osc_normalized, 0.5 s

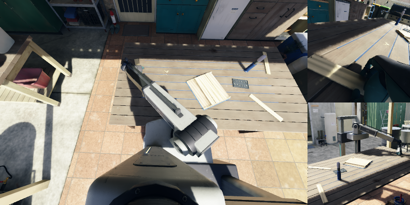R 713 357 -1, 35 16 -92, 26 -96 -6, 17, tips 17 23 104, 17 74 105, 7 37 87, -9 32 78, -18 32 70. Base. Camera 9 174 884, 36 1 -93, 3 -100 0

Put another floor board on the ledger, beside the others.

[-0.001, 0.000, -0.003, 0.000, 0.000, 0.000, 0.99, 0.008, 0.051, -0.012, 0.005, -0.034, -0.016, 0.000, -0.022, -0.043, 0.006, -0.009, -0.038, 0.015, -0.003, -0.040, 0.000, 0.000, 0.000]
